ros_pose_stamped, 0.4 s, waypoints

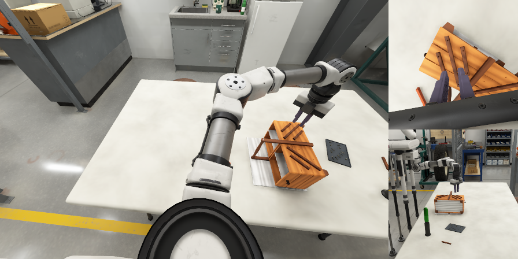R 725 -398 217, 0 0 -100, -73 -69 0, 19. Base. Head 5 49. Camera 248 7 671, 65 6 -76, 9 -100 0
pose: {position: {x: 0.7253, y: -0.3976, z: 0.2170}, orientation: {x: 0.919, y: -0.394, z: 0.000, w: 0.002}}
gripper: {position: 0.0192}
base: {forward: 0.0000, left: 0.0000, turn_left: 0.000}
head: {pan: 0.094, tilt: 0.857}

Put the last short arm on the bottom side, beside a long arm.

pose: {position: {x: 0.7243, y: -0.3977, z: 0.2240}, orientation: {x: 0.919, y: -0.394, z: -0.001, w: 0.002}}
